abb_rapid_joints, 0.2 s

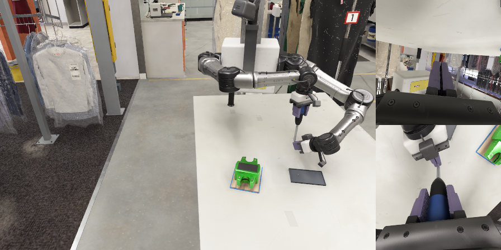R joints 95 -19 -83 73 94 -96 59, 404 240 266, 0 0 -100, 54 -84 0, 31. L joints 65 55 -82 93 132 -91 75, 416 252 97, -62 -57 -54, 68 -74 -1, 1. Torso joints 268. Base. Camera 1610 -19 878, -84 -18 -50, -20 98 -3
T_ROB_R: MoveAbsJ [95.4,-18.7,-83.4,72.5,93.7,-96.0,58.8], vmax, fine, tool0;
T_ROB_R: g_MoveTo 31.0;
T_ROB_L: MoveAbsJ [64.6,55.2,-82.1,93.2,131.6,-90.9,75.3], vmax, fine, tool0;
T_ROB_L: g_MoveTo 1.4;
Set_torso [268.0];
Set_base [0.0,0.0,0.0];

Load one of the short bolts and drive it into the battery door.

T_ROB_R: MoveAbsJ [95.1,-18.9,-83.1,72.3,93.4,-96.4,49.2], vmax, fine, tool0;
T_ROB_R: g_MoveTo 0.0;
T_ROB_L: MoveAbsJ [64.6,55.2,-82.1,93.0,131.7,-91.1,75.3], vmax, fine, tool0;
T_ROB_L: g_MoveTo 3.2;
Set_base [0.1,0.0,0.0];
